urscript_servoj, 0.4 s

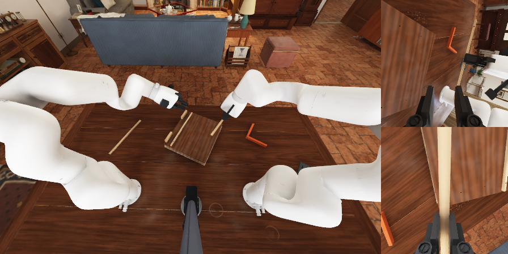R joints 62 -28 -41 143 -12 49 64, 423 -180 213, 10 20 -97, 54 81 23, 10. L joints 41 -9 -25 135 66 57 -25, 449 60 258, 0 -84 -55, 1 -55 84, 27. Camera -87 2 799, 59 2 -81, 3 -100 0
servoj([1.0786, -0.4828, -0.7126, 2.4960, -0.2167, 0.8521, 1.1091]) # right
rq_move(225) # right
servoj([0.7204, -0.1596, -0.4448, 2.3604, 1.1511, 0.9936, -0.4403]) # left
rq_move(178) # left

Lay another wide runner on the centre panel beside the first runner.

servoj([1.3533, -0.5963, -0.8934, 2.5269, -0.0752, 0.7258, 0.6806]) # right
rq_move(255) # right
